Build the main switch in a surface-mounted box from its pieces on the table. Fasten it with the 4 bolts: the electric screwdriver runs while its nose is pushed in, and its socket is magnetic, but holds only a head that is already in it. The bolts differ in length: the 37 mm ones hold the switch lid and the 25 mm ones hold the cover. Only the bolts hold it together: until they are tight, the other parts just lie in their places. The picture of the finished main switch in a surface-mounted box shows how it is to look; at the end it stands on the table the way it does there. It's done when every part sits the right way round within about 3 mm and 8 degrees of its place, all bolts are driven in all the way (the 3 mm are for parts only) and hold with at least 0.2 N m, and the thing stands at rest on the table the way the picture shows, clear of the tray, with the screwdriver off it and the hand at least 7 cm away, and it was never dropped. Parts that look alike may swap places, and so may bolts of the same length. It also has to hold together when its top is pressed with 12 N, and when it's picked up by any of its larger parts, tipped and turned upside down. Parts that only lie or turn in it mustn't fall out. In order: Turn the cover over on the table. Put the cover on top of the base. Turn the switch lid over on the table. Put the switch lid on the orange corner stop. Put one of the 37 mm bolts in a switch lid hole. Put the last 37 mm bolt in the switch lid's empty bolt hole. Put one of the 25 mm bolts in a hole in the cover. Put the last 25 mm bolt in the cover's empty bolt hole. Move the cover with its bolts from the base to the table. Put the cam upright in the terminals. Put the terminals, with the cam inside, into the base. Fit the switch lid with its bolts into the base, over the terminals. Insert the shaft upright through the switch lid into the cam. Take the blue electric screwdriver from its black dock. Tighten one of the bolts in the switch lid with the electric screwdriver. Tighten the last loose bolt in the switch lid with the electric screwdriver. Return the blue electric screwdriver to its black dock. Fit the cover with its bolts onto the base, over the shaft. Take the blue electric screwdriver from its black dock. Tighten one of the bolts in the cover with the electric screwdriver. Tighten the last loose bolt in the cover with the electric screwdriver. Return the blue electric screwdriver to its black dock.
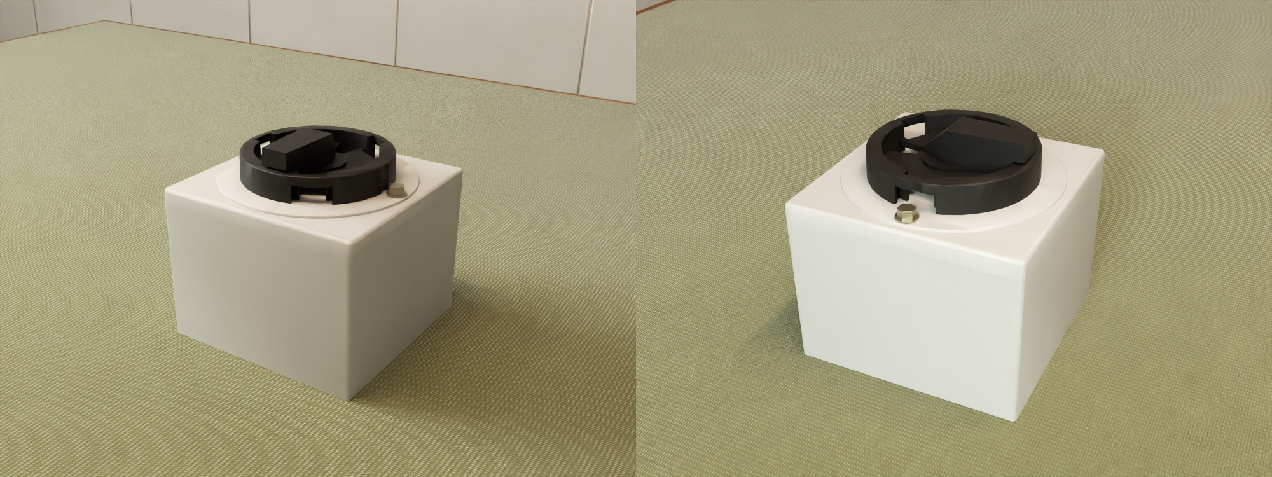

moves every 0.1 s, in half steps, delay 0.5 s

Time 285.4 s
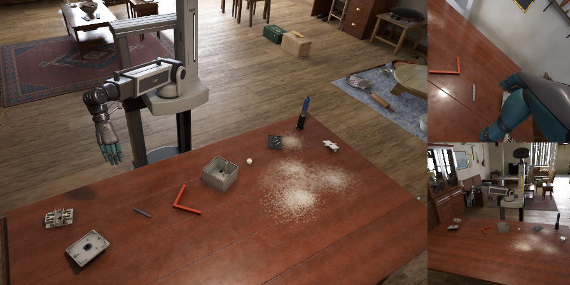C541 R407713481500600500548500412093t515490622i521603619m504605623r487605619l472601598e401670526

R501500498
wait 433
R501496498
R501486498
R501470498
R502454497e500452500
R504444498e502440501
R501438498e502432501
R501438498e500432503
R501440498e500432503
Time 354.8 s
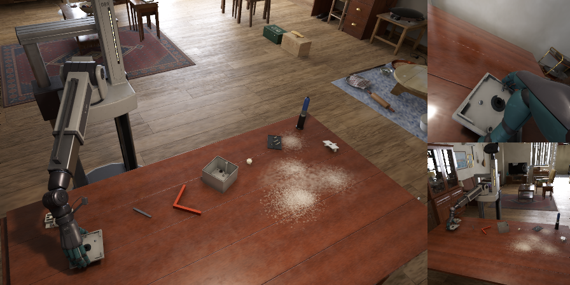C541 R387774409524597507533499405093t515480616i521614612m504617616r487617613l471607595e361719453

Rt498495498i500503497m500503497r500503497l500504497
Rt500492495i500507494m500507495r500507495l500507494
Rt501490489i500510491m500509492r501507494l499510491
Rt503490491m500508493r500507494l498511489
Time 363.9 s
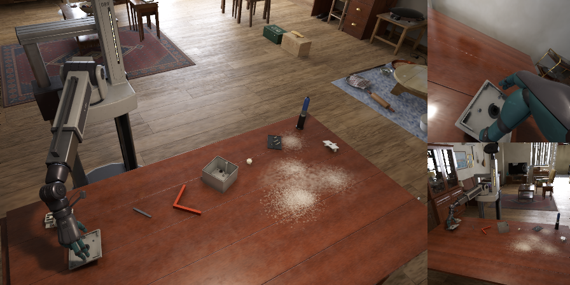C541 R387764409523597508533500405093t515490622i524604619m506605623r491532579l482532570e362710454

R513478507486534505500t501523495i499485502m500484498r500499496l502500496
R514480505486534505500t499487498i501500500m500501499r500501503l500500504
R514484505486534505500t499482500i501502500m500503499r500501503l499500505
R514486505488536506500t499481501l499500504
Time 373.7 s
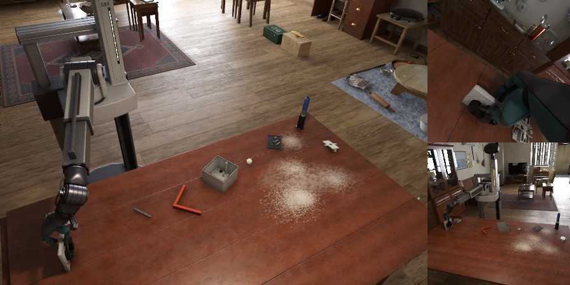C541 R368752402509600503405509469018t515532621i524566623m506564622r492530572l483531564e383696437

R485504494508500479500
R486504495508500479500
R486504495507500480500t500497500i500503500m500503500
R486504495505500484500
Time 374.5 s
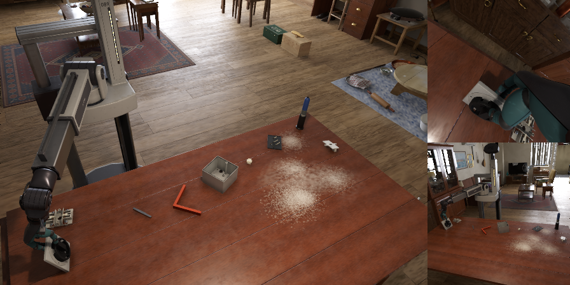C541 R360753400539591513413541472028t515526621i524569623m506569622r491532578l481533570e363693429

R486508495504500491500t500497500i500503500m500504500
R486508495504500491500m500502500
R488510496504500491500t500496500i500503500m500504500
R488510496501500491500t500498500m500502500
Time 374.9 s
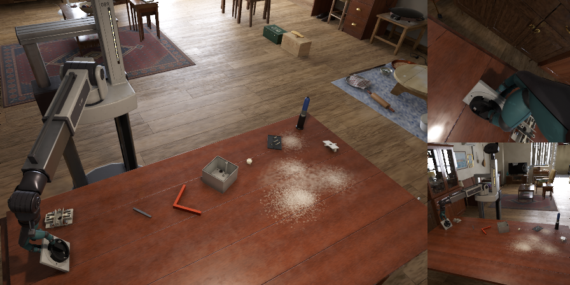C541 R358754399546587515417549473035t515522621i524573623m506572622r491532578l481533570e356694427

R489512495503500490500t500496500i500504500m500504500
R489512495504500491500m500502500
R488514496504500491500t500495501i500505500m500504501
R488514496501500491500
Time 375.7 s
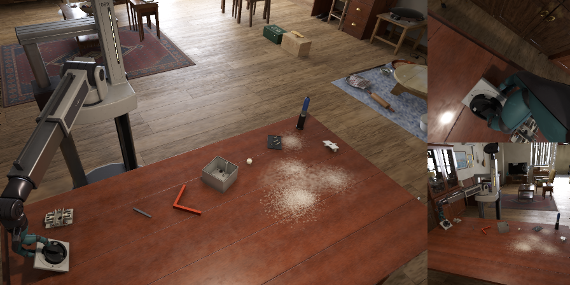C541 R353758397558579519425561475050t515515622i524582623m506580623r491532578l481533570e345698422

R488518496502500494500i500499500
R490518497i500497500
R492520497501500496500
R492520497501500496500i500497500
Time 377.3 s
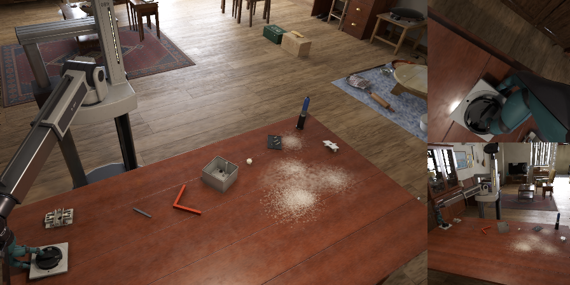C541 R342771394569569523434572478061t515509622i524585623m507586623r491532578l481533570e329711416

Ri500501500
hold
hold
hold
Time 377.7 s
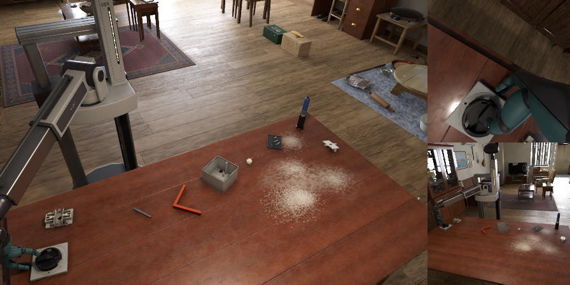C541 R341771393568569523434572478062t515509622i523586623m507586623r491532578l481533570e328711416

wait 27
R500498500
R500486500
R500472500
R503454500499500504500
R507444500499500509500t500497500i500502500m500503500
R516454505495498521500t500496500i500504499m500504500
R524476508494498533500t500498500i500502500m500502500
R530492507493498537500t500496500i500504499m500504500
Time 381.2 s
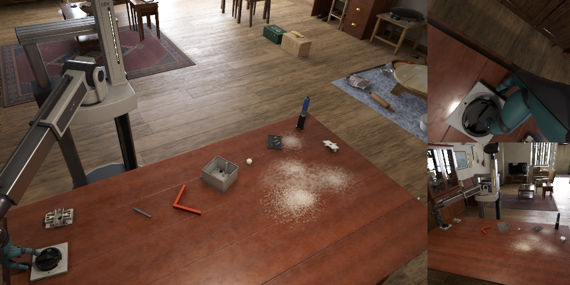C541 R341769393568569523434572478062t515509622i523586623m507586623r491532578l481533570e328708416

R530500507493498537500t500498500i500502500m500502500
R530504507492498539500t500495500i500505499m500505500
R530506507492498539500t500499500i500501500m500501500
R530506507492498539500t500496500i500504499m500504500
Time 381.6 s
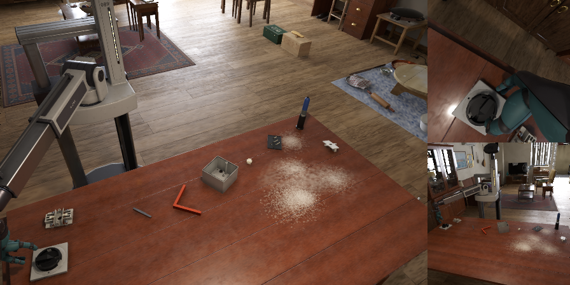C541 R342760394560577521427564476067t515506622i524589623m507589623r491532578l481533570e337699419

R529506508493500537500t500499500i500501500m500501500
R530504509492498539500t501495500i500504499m500505500
R529504508491498536500t501499500i500501500m500501500
R524504505493498530500t500496500i500504499m500504500
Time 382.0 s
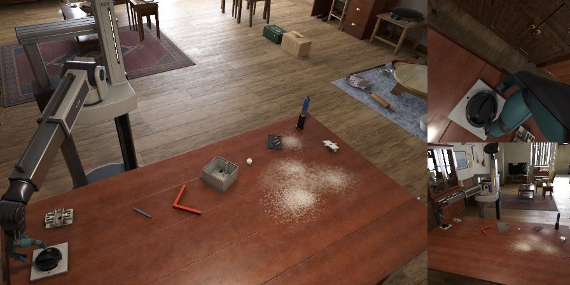C541 R347760395537592517413540472075t515503622i524592622m507592623r491532578l481533570e354700424

R518504503496500522500t500494500i500506498m500506500
R509504501499500512500t500491500i500508498m500509500
hold
R500502500500500500500
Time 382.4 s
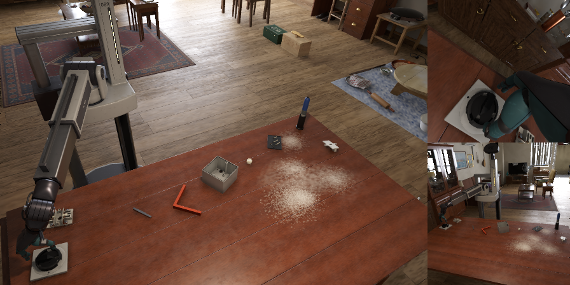C541 R353761397507599510406510469082t515499622i524596622m507596623r491532578l481533570e371704429

hold
hold
hold
hold
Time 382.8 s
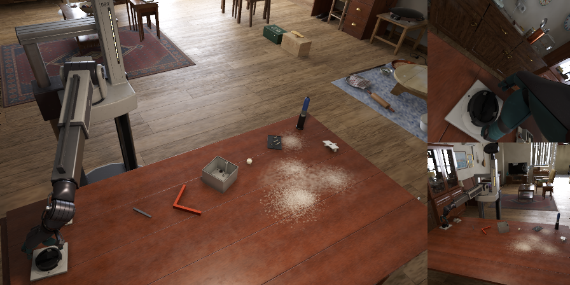C541 R355762398497600509405500469093t515492622i524602620m507603623r491532578l481533570e377707430

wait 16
R498504499
R498512499
R498524499
R497532498
R498534496
R500528497
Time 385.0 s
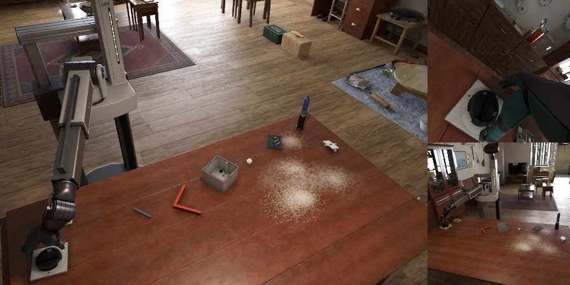C541 R355762398497600508405500469093t515490622i524603619m507605623r491532578l481533570e377707430

R500518500
R500508500
hold
hold
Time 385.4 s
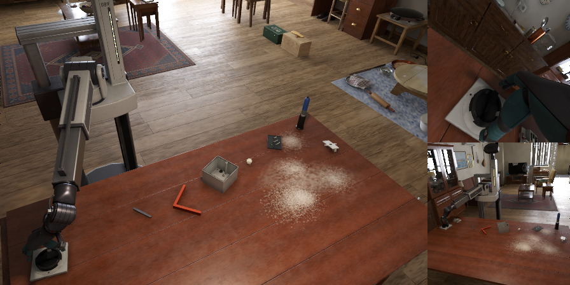C541 R354767398497600508405500469093t515490622i524604619m507605623r491532578l481533570e377712429

hold
hold
hold
R500502500
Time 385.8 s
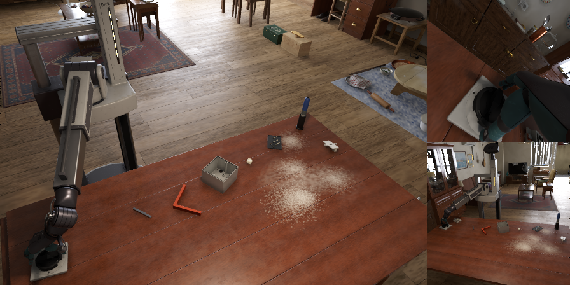C541 R354771397497600508405500469093t515490622i524604619m507605623r491532578l481533570e377714429

R500504500
R501506498
R500508497
R498510499
R500510500
R500510500
R500510500
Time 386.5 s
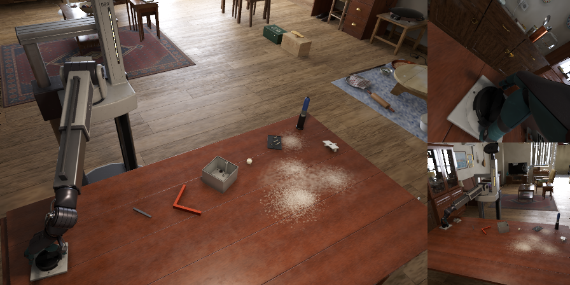C541 R354771397497600508405500469093t515490622i524604619m507605623r491532578l481533570e377715429

R500510500
R500508500
R501506498
R501506498
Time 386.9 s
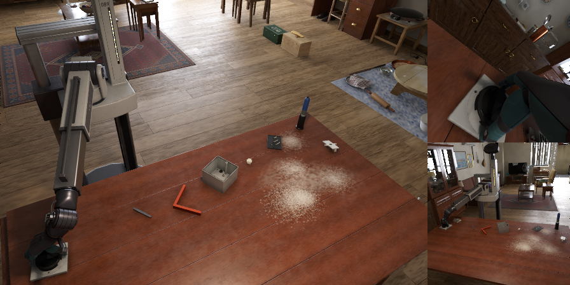C541 R354773397497600508405500469093t515490622i524604619m507605623r491532578l481533570e377717429

hold
hold
hold
Rm499500500
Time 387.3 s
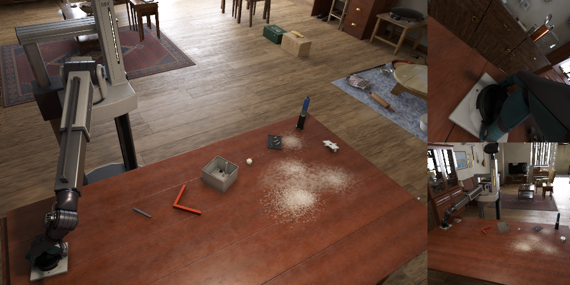C541 R354775397497600508405500469093t515490622i524604619m507605623r491532578l481533570e377718429

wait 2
R500500500
R500498500t500501499
Rt500504500i500497501m500496500
Rt500505500i500496501m500495500
Rt500505500m500495500
Rt500501500i500501500m501500500
R501498498t500505501i500499500m500498500r500499498l501499500
Rt500508501i500497501m500496500r501499496l501499498
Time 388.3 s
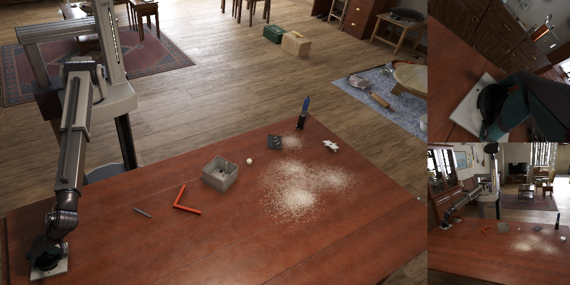C541 R354775398497600508405500469093t515491622i524603619m506605623r491532578l481533570e377718429

R498500499t500510501m500495500l501499496
Ri500497501m500496501r500499496l502499496
Rt500510501i500496501m500495501r500499496l502499496
Rt500512501i499495502m500495501r500499496l501500496
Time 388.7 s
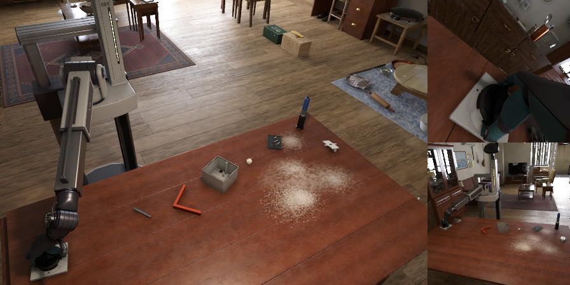C541 R354775397497600508405500469091t515495622i524601620m506601623r491532578l482533570e377718429

Rt500513500m500494500r500499496l501500497
Rt500514500i499495501r500499496l500500498
Rt500516500i499493501m500493500r500499496
Rt501519500i499492502m500492500r500500497
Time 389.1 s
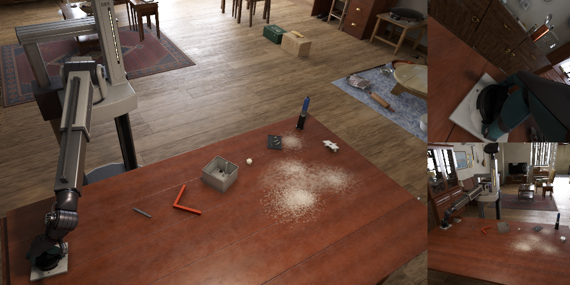C541 R354775397498600508405500469086t515498622i524599621m506598623r492530574l483531565e377718429

Rt501520500m500491500
Rt501525499i499489502m500487499r500500498
Rt501526499i499487503m500486500r500500497l501500500
Rt501527499
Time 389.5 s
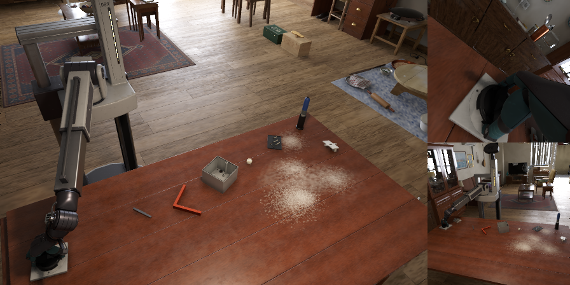C541 R354775397497600508405500468084t515498622i524598621m506597623r492529570l483531561e377718429

Rt501529498i499487502m500486499l501500499
Rt501530498m500485499r500500497
Rt501532497i498486502m500484499
Rt501533497r500500497l500500499
Rt501533497i498485502m500482499
Rt501534496r500500497
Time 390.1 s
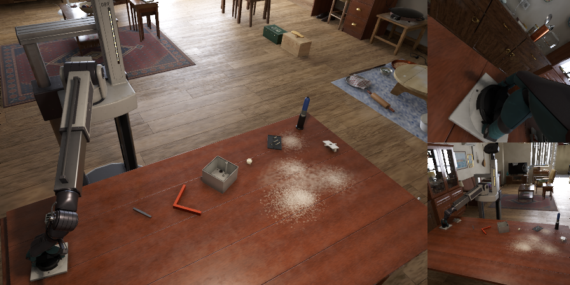C541 R354775397498600509405501468082t515499622i524597621m506596623r492529566l483531558e377718429

R500502500499502502500t501536496i498484503m500481499l501500499
Rr500500497
Ri498483503
hold
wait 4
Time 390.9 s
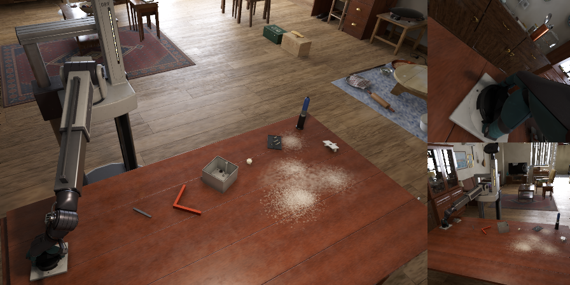C541 R354775397498600508405500469082t515499623i524597621m506596623r493529564l483531557e377718429

Rt502536496
hold
Ri498484502
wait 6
Rm501481499
hold
hold
hold
R501498498
R501492498
R500484500
R500474500
R508460503500498500500
R519446504
R542450513500494500500
R568472522500490500500
R588486529500488500500i497485502
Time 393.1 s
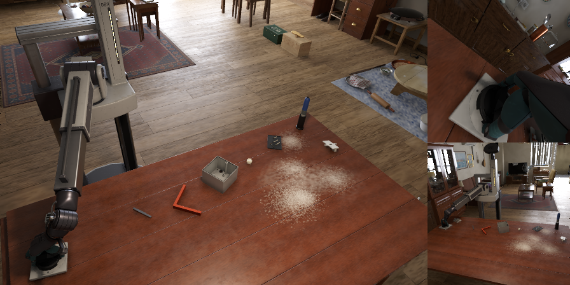C541 R354773398497600508405500469082t515499623i524597621m506596623r493529564l483531557e377715429

R593492532500488500500
R591492534500488500500
R589492534501488498500
R587490536501488498500
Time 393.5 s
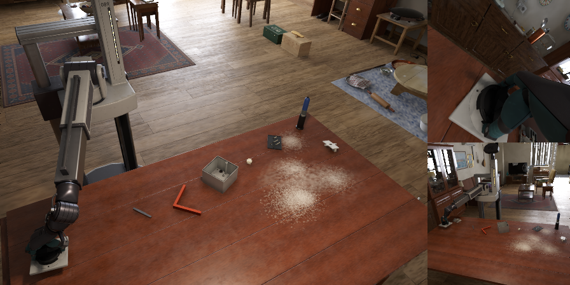C541 R360763400497600508406500466082t515499623i524597621m506596623r493529564l483531557e384708433

R587490536501488498500m501480499
R586492538500488500500
R585492539502488501500
R584492541503488500500i498485502
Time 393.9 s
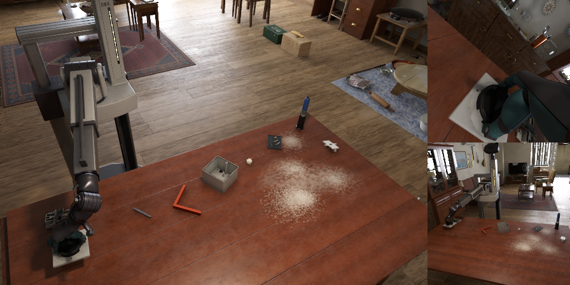C541 R379762407496600507409499458082t515499623i523597621m506596623r493529564l483531557e399706442

R582492540501488498500
R582492540501488498500
R584490544501488498500
R582492544501488498500
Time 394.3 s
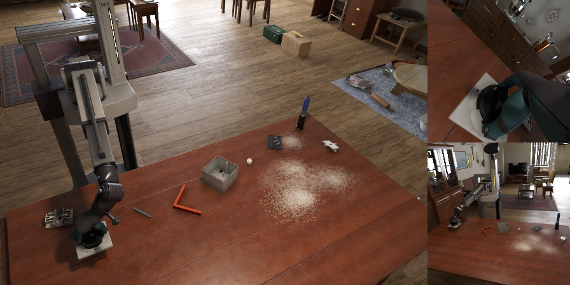C541 R398760415495600507413499450082t515499623i523597621m506596623r493529564l483531557e414705452

R582492547501488498500
R580492546500488500500
R581490549500488500500
R581490549501488498500i499486502
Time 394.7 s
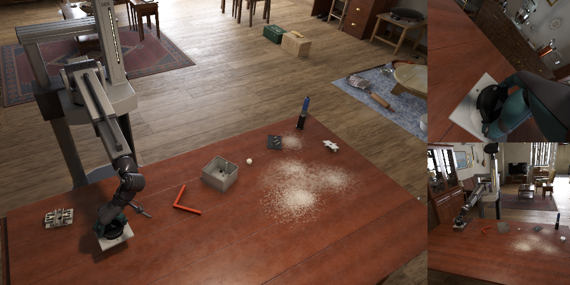C541 R418758425495600507419500442082t515499623i523597621m506596623r493529564l483531557e427703461

R578490549501488498500
R577490551501488498500
R577490553501488498500
R576492555501488498500
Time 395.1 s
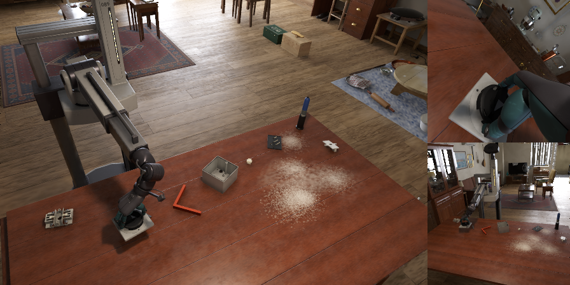C541 R433757434494600506423499436082t515499623i523597621m506596623r493529564l483531557e441702472

R578492556500488500500
R573490556500488500500
R572490557503488500500
R571490559503488500500
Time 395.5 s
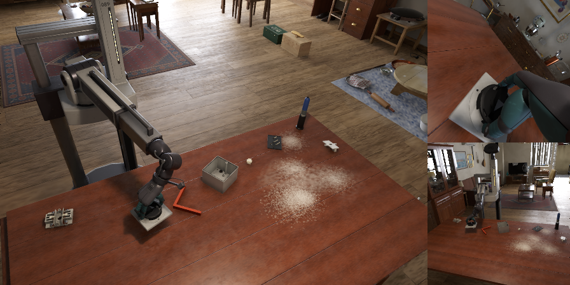C541 R452754447494600506430500428082t515499623i524597621m506597623r493529564l483531557e453700483

R571490559501488498500
R571490562501486498500
R572492564501488498500
R572490567501488498500
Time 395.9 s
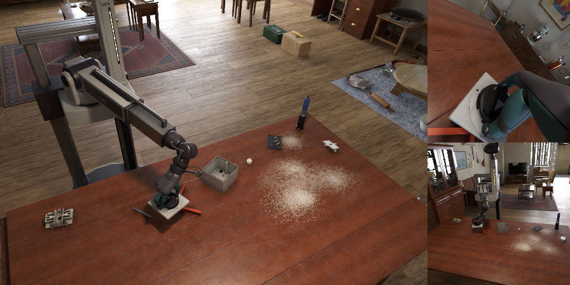C541 R466753458493600505436499423082t515499623i524597621m506597623r493529564l483531557e466699495

R569490565501488498500
R570490568501486498500
R570490570500486500500
R569490572502488501500
